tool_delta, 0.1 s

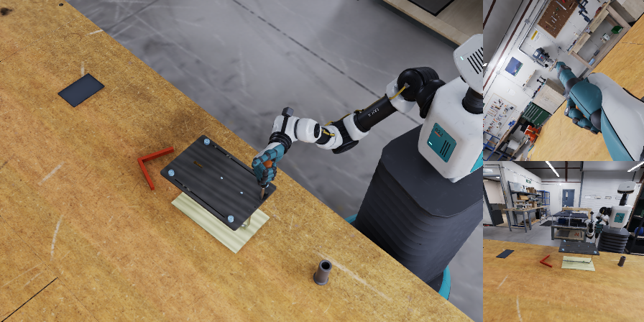R 156 1343 886, 28 -6 -96, -96 -4 -28, 0, tips 64 96 80, 22 32 66, 5 29 65, -11 31 67, -28 39 71. Base. Camera 1703, 4 81 58, 100 -5 0

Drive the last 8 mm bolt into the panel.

R495501500500501501500t500500500i500503496m500504495r500502495l500500499 B500500500
